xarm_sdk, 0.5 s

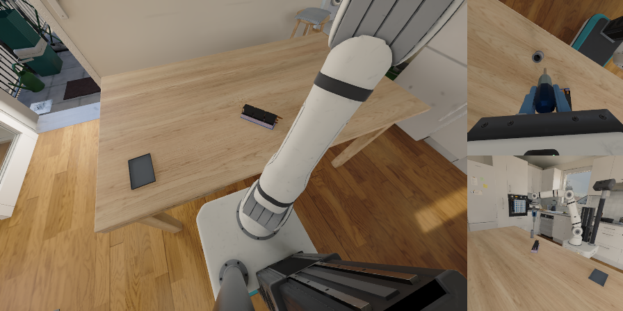R 358 -425 1064, 0 -2 -100, -58 81 -2, 29. Base. Camera -13 126 1391, 48 -18 -86, -35 -94 0
arm.set_servo_cartesian([357.8, -425.5, 1063.9, -179.1, -0.5, -144.4])
arm.set_gripper_position(223)
base.move(0.0, 0.0, 0.0)

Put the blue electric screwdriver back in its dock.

arm.set_servo_cartesian([343.4, -472.7, 1073.2, -179.6, -0.8, -145.6])
arm.set_gripper_position(0)
base.move(-0.1, 0.0, 0.0)
